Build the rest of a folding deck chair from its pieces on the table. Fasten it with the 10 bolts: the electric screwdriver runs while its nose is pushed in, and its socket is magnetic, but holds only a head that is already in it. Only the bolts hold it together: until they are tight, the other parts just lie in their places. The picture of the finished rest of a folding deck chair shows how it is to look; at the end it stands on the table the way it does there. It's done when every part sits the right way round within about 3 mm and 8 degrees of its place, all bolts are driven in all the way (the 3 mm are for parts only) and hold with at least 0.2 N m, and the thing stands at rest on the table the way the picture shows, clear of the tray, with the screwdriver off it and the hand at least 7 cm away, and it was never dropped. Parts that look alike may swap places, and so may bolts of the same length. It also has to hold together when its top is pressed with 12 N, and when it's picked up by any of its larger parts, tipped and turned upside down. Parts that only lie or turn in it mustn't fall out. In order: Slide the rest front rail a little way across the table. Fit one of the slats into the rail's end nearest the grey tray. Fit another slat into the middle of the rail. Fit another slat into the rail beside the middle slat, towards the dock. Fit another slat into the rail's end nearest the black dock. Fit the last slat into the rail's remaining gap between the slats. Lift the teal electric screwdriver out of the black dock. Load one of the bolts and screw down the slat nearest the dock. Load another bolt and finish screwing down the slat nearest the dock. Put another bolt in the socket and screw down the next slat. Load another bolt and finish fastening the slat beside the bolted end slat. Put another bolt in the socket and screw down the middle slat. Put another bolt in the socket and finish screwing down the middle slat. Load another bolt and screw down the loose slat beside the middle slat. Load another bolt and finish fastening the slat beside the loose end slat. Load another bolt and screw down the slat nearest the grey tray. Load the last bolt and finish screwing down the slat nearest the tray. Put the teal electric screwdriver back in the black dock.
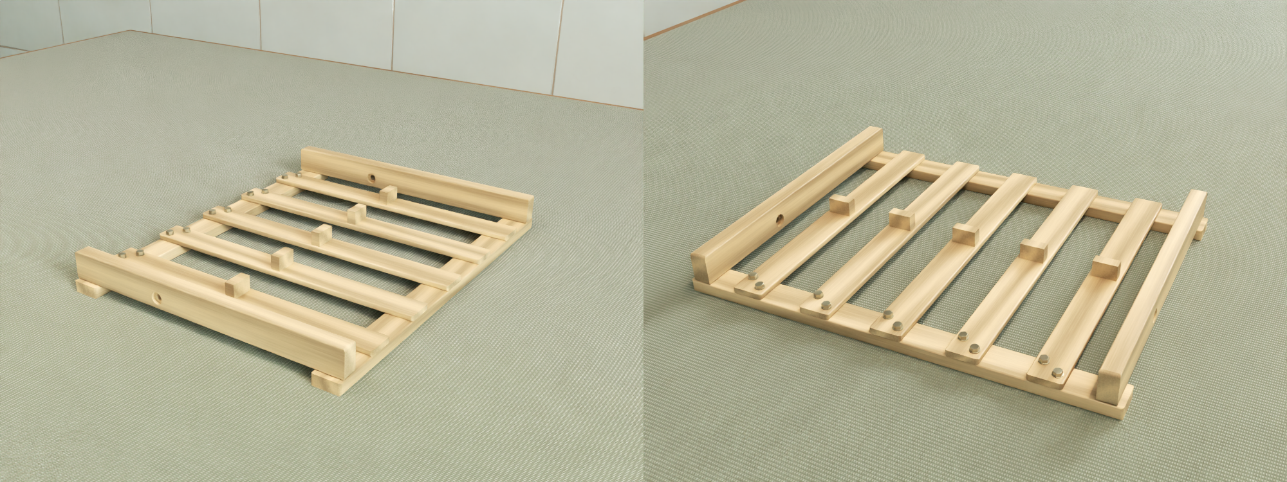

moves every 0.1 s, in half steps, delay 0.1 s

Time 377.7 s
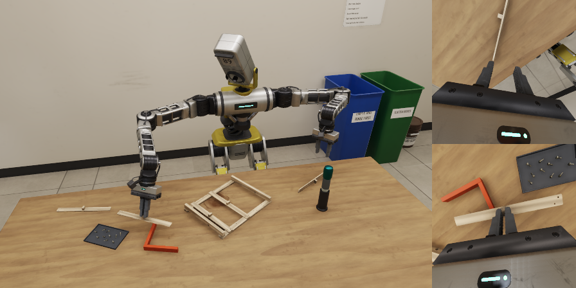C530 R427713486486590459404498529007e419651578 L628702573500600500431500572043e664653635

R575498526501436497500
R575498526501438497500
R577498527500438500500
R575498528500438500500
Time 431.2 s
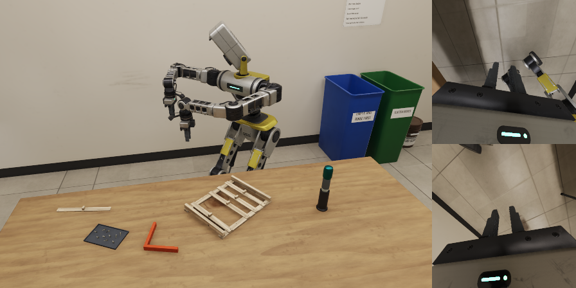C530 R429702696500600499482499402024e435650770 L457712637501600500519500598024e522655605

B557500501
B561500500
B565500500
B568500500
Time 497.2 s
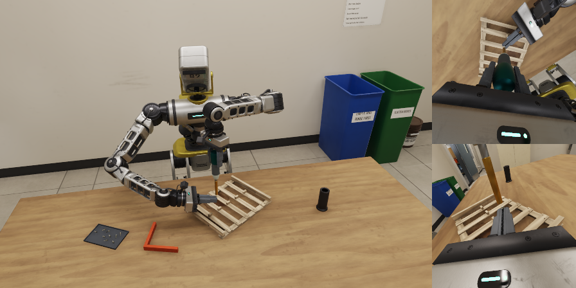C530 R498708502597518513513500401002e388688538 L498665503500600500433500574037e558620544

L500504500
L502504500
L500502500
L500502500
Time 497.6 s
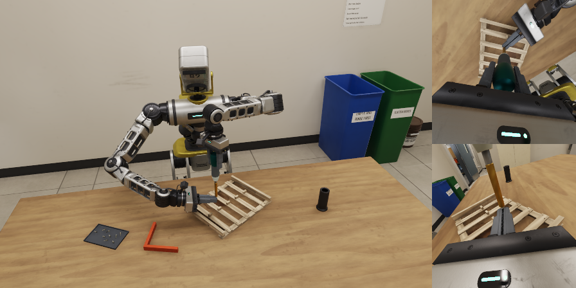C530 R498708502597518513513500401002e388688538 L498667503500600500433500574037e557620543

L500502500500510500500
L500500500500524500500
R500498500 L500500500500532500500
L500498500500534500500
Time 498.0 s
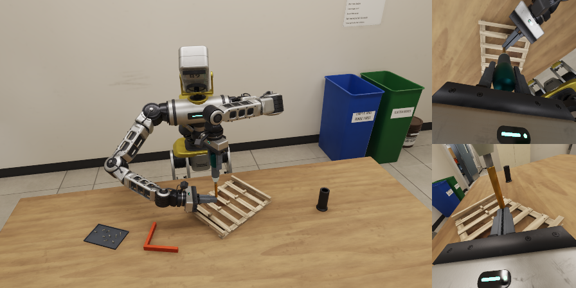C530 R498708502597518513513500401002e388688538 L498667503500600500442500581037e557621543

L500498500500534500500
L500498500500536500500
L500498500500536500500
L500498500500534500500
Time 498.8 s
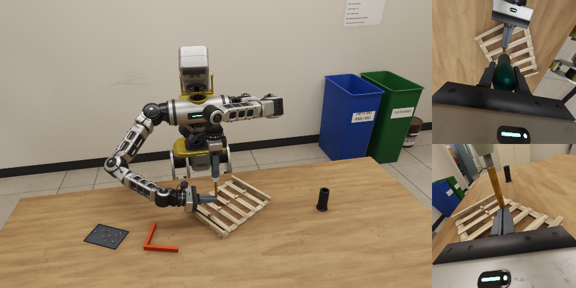C530 R498708502597518513513500401001e388687538 L498667502500600500491500600037e558624542

L500498500500536500500
L500498500500536500500
L500498500500534500500
L500498500500534500500
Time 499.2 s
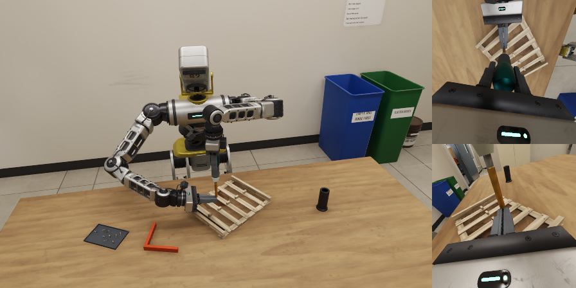C530 R498708502597518513513500401002e388687538 L498667502500600500518500598037e558625541

L500498500500526500500
hold
hold
hold
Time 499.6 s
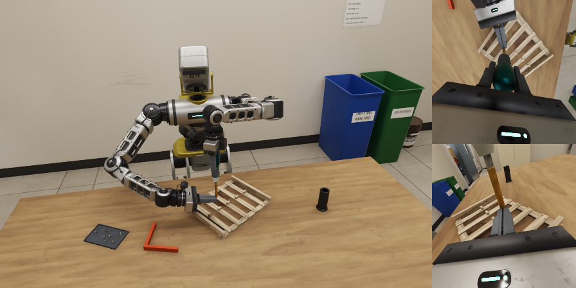C530 R498708502597518513513500401001e388687538 L498667502500600500532500595037e558626541

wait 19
R500502500500500500515
R500502500500500500510
hold
L500498500
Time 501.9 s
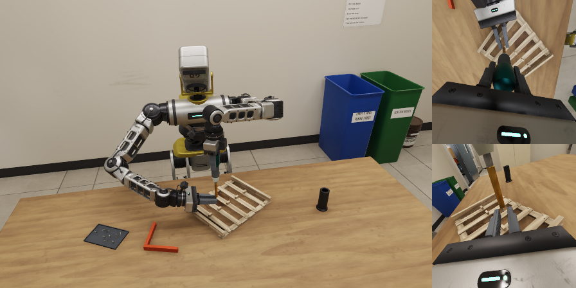C530 R498708502597518513513500401011e388688538 L498667502500600500532500595037e558626541

R492498500 L504494500
R478494497 L516488502
R456492493 L536488509
R432494488500500502500e462476515 L560500516
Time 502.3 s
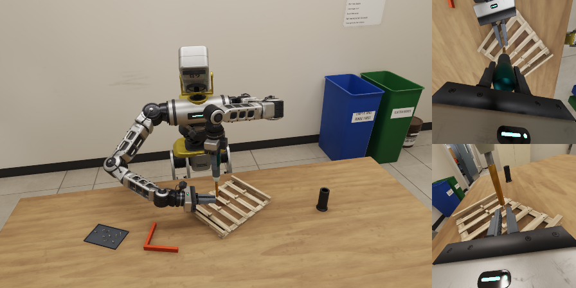C530 R496707502597518513513500401011e386687539 L500666502500600500532500595037e559625541

R414498484504500510500 L578512518
R405504477509502522500 L587520520500500500500
R399512475513506534503 L593522523e577516546
R393518475517510544500 L595520523
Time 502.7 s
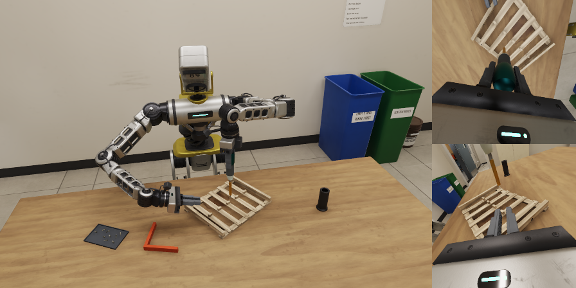C530 R478707498596526513512504401011e377680543 L515669506500600499532501595037e573628548

R391518475519512551500 L593520523
R391518475519514553496 L593522523
R391520475519516553500 L589522520
R389518473517518552500 L579524520
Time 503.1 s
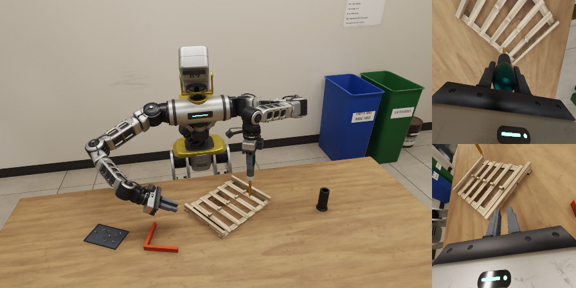C530 R455711493582556510499520402011e368667545 L536674511500600499532501595037e588633559

R389516471513520552500 L560526514
R387516471511524552500 L536530509
R387516473509524552500e496468500 L518532504e512508514
R385516473507526552500 L508532502
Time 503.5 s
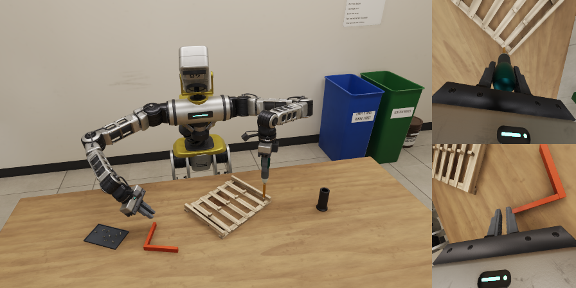C530 R430715487556583507474525407010e366659546 L550680514500600499532501595037e596637568

R385514473505526552500 L502524500
R385514473501528550500
R389510473499526546500
R393510475497522538500 L498496500
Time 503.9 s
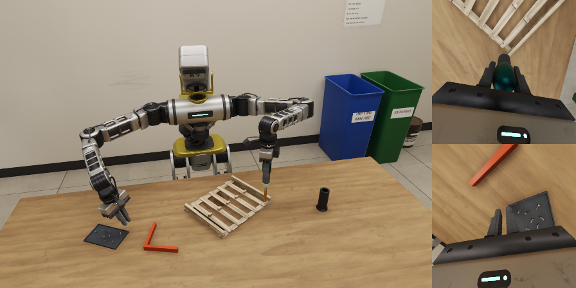C530 R405718481522598502448513416010e365655546 L551686514501600499532500595037e597639569

R409514478497516528500
R432520484500508516500
R460526491500502508500
R482532496
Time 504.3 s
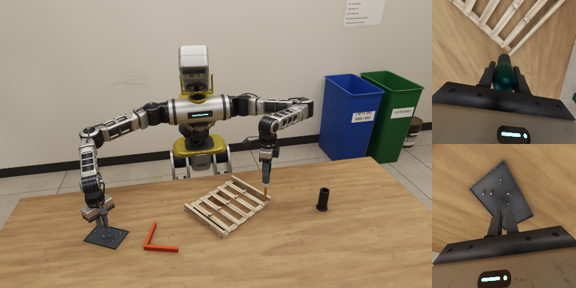C530 R385721477501600500436500423010e366655545 L551685514501600499532501595037e597639569

R496528500
R502516500
R502504500
hold
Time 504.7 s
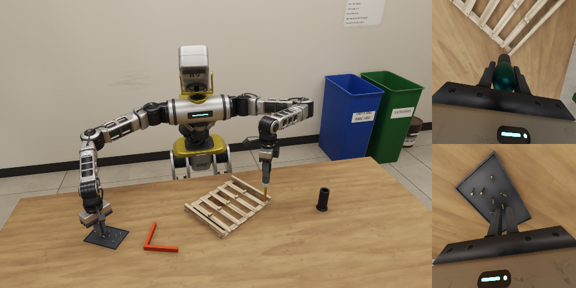C530 R382726476499600500436499423010e366656545 L551685514501600499532501595037e597639569

hold
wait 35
L500500502
hold
L500502502
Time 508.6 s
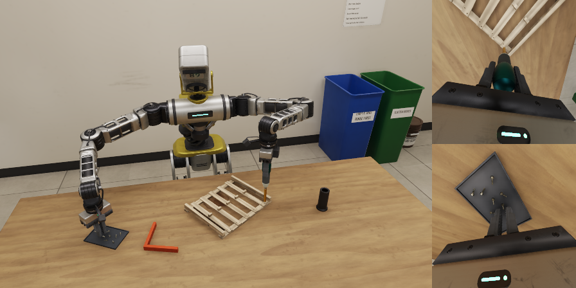C530 R383726476499600499436499423010e366656545 L551686514501600499532501595037e597639569

hold
L500502500
L498502500
hold
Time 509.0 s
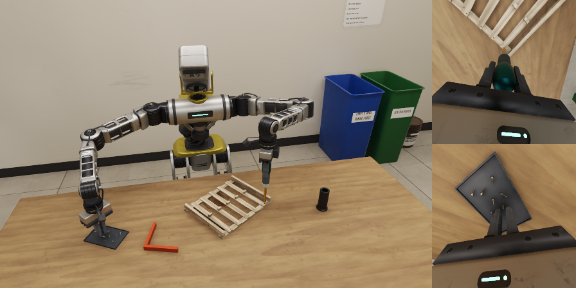C530 R383726476499600499436499423010e366656545 L550686514501600499532501595037e597639569

L500500500
hold
hold
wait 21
R500506500 L500500500
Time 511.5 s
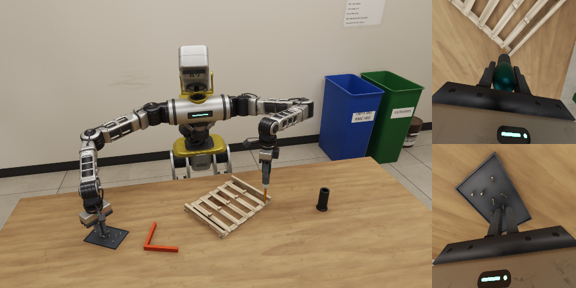C530 R383726476499600499436499423010e366656545 L550687514501600499532501595037e597639569

R500514500 L500506500
R500516500 L500512500
R500512500500500500497 L500512502
R498506500500500500504 L500512500
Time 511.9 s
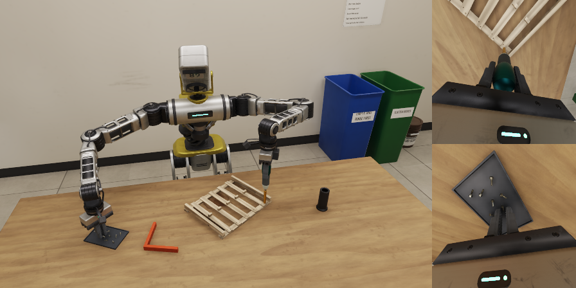C530 R383728476499600499436499423009e367657545 L550688514501600499532501595037e597640569

L500512500
R500500500 L500510500
R500500500500500500495
L500510500
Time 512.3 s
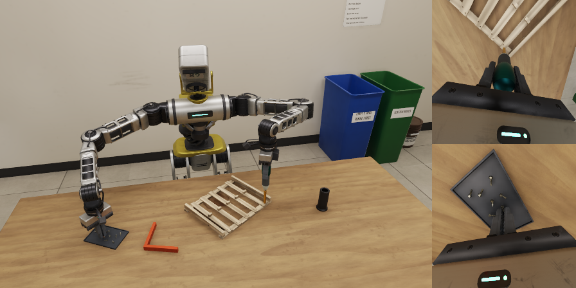C530 R382729476499600499436499423004e367657545 L550689514501600499532501595037e597640569

hold
hold
hold
hold
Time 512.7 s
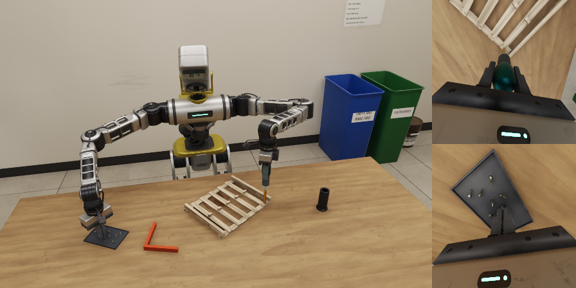C530 R382729476499600499436499423002e367657545 L550689514501600499532501595037e597640569

hold
L500510500
hold
R502490500
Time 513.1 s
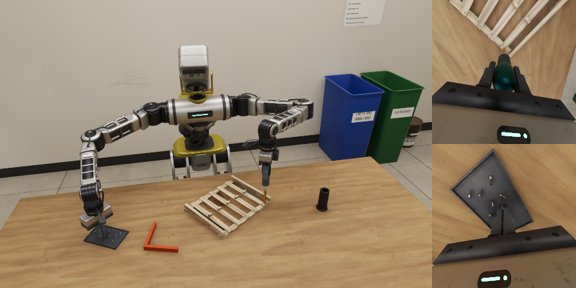C530 R382729476499600499436499423002e367657545 L550689514501600499532501595037e597640569

R502474500
R510454502
R524438505500498498500e494474504
R552446509502494490500
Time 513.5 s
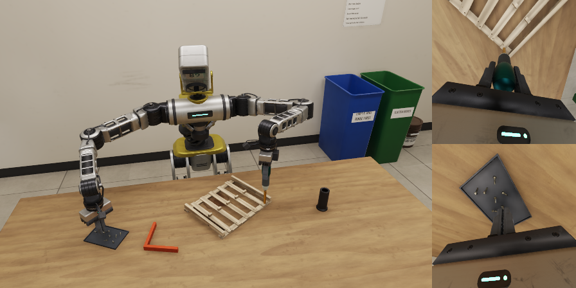C530 R383723476499600499436499423002e366656545 L550689514501600499532500595037e597640569

R584470518505488478500 L502510502
R603490523503480468500
R609496525501476460500
R613496525501476456500 L500510500
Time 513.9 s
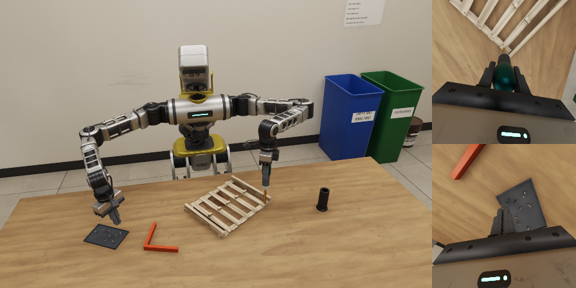C530 R402715481517598502447511416002e365653546 L551689514500600499532501595037e598640569

R613494523499474454500
R613494523497474452500
R613494525495476452500e504518496
R611492525491478454500 Le500502500
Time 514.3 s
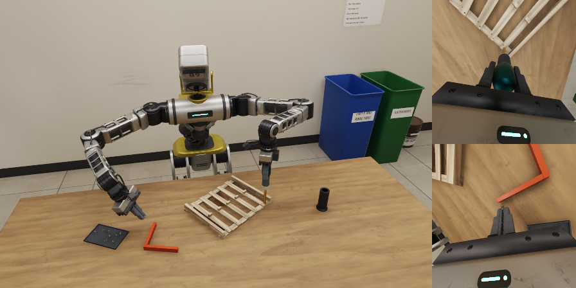C530 R427714486549587507470524408002e366657545 L550689514501600499532501595037e597640569

R611488525489480454500
R611488525489480452500
R609492523487482452500
R607490523485484452500 L500510500
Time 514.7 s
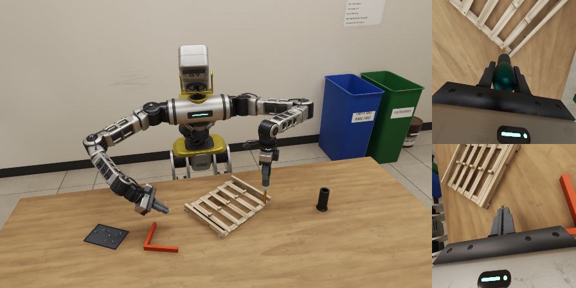C530 R451712492575566511493523403002e368662544 L550689514501600499532501595037e597640569

R607490525485486452500
R605490525483488454500
R603488523483490454500
R601488523485494460500 L500510500
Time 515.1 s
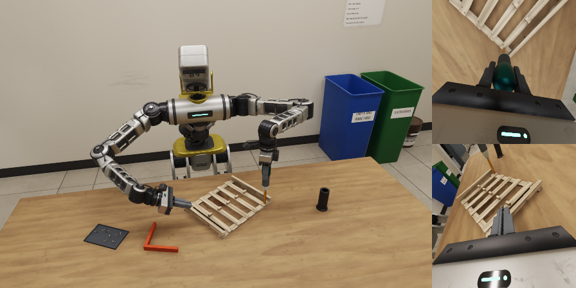C530 R472710496590541513508513401002e375674542 L550690514501600499532501595037e597640569

R599492521489496470500
R586494518493498480500
R566498514496500490500
R540500509
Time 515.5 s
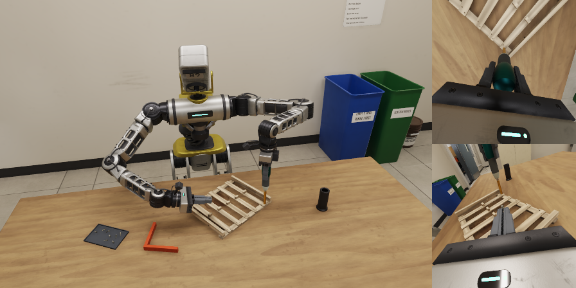C530 R494708501597519514514501401002e385686540 L550690514501600499532501595037e597640569

L500510500
R502500500
hold
hold
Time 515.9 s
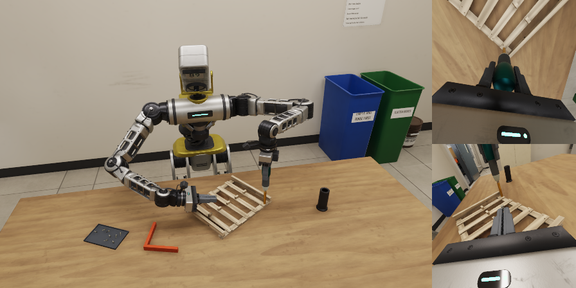C530 R498708502597518514514500401002e388687539 L550690514501600499531501595037e597640569

hold
hold
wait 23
L500506500
L500502502
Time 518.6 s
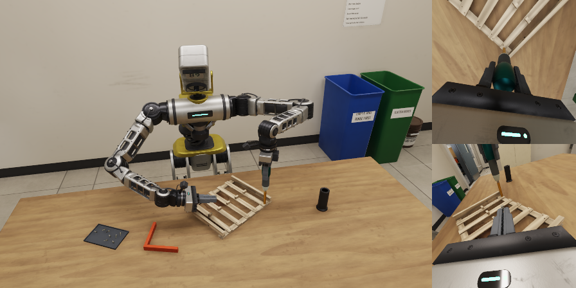C530 R498708502597518514514500401002e388687539 L550690514501600499532501595037e597640569

L490502506496500492500
L478504509492500482500
L466506515489500472500
L457510519485500466500
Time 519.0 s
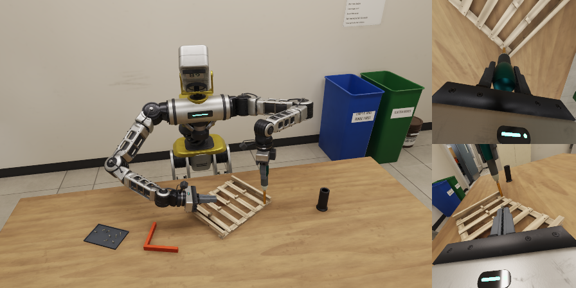C530 R498708502597518514514500401002e388687539 L548689515507600496532501595037e596639567

L455514519485500464500
L458516517487500466500
L466510513489502474500e451482457
L478500509492502484500e465474475
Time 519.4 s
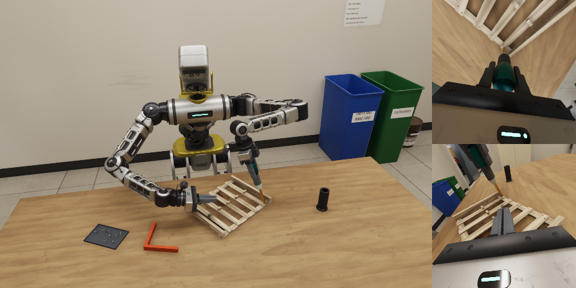C530 R498708502597518514514500401002e388687539 L539691519533593486532503595037e586636556

L490486506494498494500e482468494
R500500500498500500500 L496470502496496500500e492458506
L496452494500490510500e500452518
R500500500 L492432484501480520500
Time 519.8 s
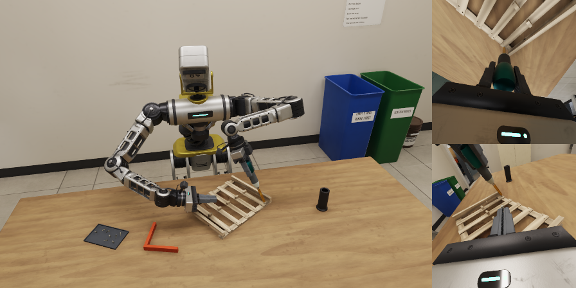C530 R498708502597518514514500401002e388687539 L536689521540590482532505595037e581629554

L487416478501472526500
L479408475501470528500
L467416473501470528500e484472502
L455432469503470526500
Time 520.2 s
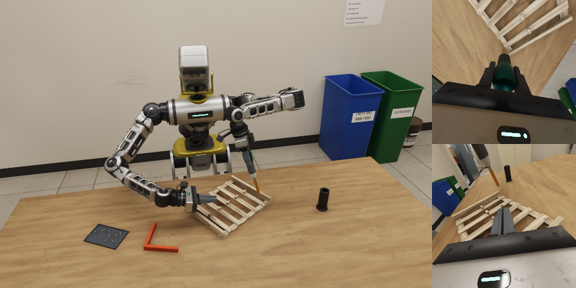C530 R498708502597519514514500401002e388687539 L533672516525596490512508599037e582622557

L443454464505470524500
L433472464505472522500
L423486466504476518500
L415494470504482514500
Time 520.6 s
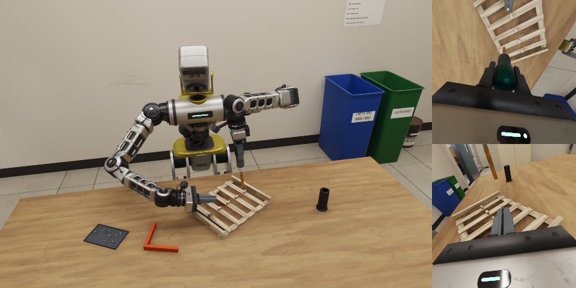C530 R498708502597519514514500401002e388688539 L521661509508600497488503599037e574619552

L415498476502490508500
L423500480
L446506489500500502500e454494483
L476514497
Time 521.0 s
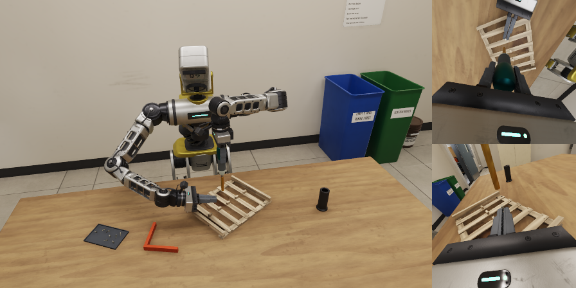C530 R498708502597519514514500401002e388688539 L503660504501600500480500598037e560618545

L496514502
hold
hold
hold
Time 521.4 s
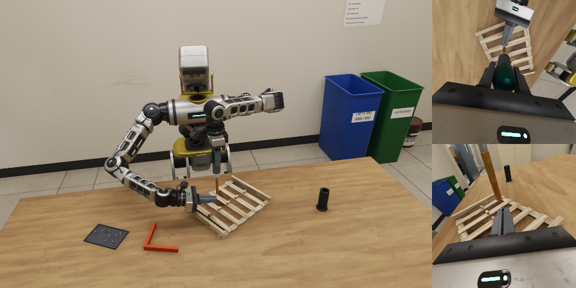C530 R498708502597519514514500401002e388688539 L500663503500600500480500598037e558619544

hold
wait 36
L496504498
L490512494500502500500
L490512494
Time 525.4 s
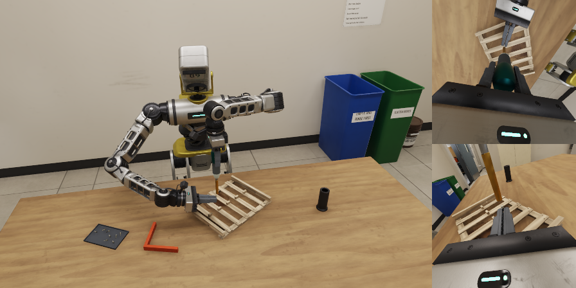C530 R498708502597519514514500401002e388688539 L499664503500600500480500598037e558619544

L496508498
L500504500
L502502500
L500502500500496500500
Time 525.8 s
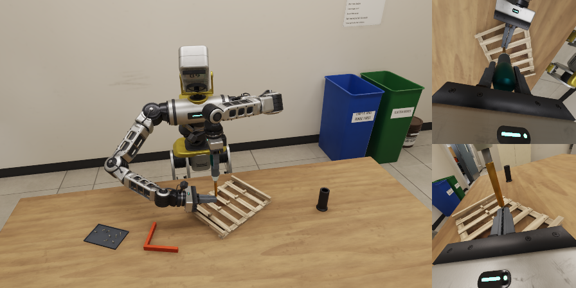C530 R498708502597519514514500401002e388688539 L498666502500600500481500598037e557620543

L500502500500490500500
L500502500500484500500
R500498500 L500500502500478500500
L500500502500476500500
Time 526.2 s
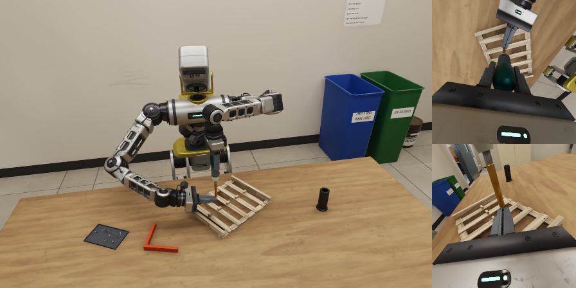C530 R498708502597519514514500401002e388688539 L498667502500600500472500596037e557620543

L500500502500478500500
L500500500500478500500
R500498500500500498500 L500500500500478500500
L498500500500484500500
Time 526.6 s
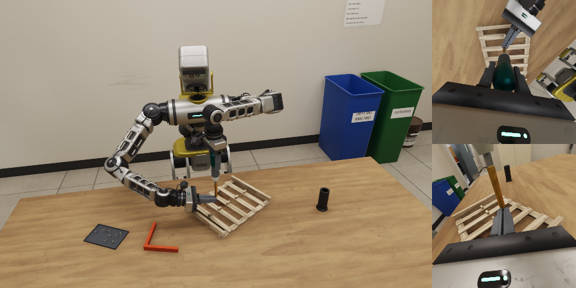C530 R498708502597519514514500401002e388687538 L498667502500600500455500590037e557619543

hold
L500498500
hold
hold
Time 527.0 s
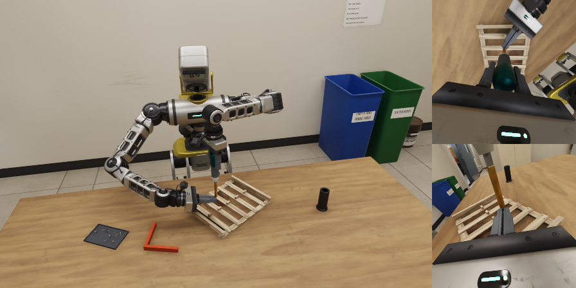C530 R498708502597518514514500401002e388688539 L498667502500600500451500587037e557619543

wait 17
R500500500500500500514
R500500500500500500509
hold
hold
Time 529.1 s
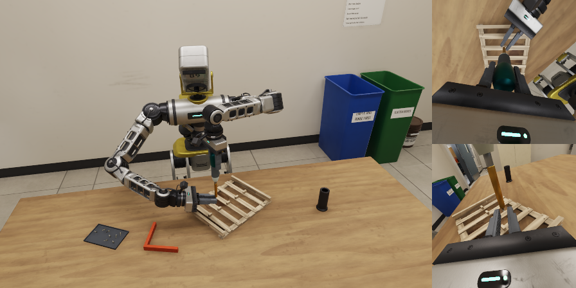C530 R498708502597518514514500401011e388688539 L498667502500600500451500587037e557619543

R498500500 L502496502
R484498500 L514490504
R464494495 L532488507
R440492490500500502500e464480513 L560498514
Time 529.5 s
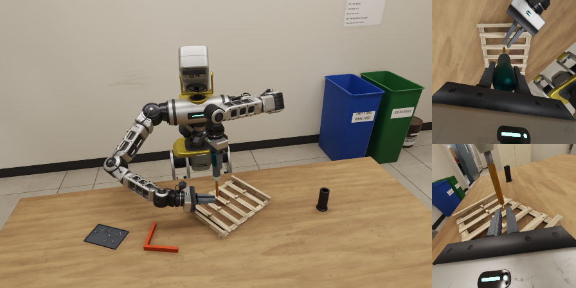C530 R495707502597518514514500401011e387688539 L500666503500600500451500587037e558619544

R420496486500500506500 L583514520
R404502483496498516500 L597522523
R394510483491498526500 L601524525e581516546
R390514483489498538500 L603524525
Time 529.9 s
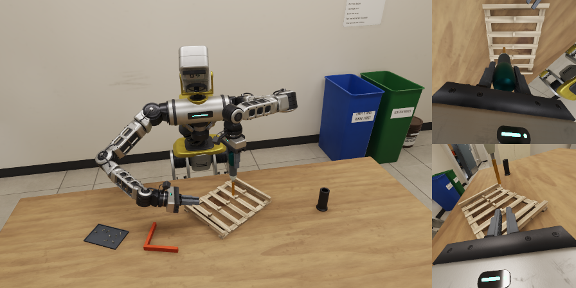C530 R480707499596524514514499401011e378682543 L516669506500600500451500587037e573622550

R390518485489498546500 L601524525
R388520483489496548500 L595526523
R386520481489496548503 L585526520
R387520479489496548500 L560530516
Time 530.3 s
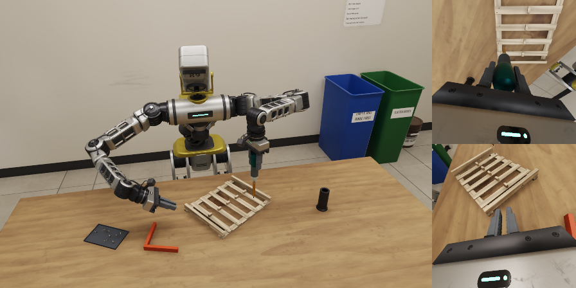C530 R453711495581557511517495402011e368670547 L540676512500600500451500587037e589627562

R386520481489496548500 L534536509
R386518481489494548496 L514538504
R386516481489494550500 L504532500
R384514481491494550500 L500518500
